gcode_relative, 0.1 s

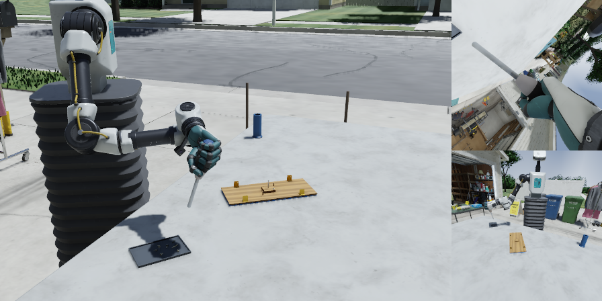R 340 -581 256, -36 -93 -8, 86 -30 -42, 0, tips 36 63 103, 20 36 69, 6 34 69, -9 31 64, -22 30 62. Base. Camera 341 -1617 692, 7 93 -35, 100 -8 -1

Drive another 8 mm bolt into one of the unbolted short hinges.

G91 G1 X-15.6 Y-6.9 Z-11.8 A-0.2 B-0.3 C-2.1 S0.0
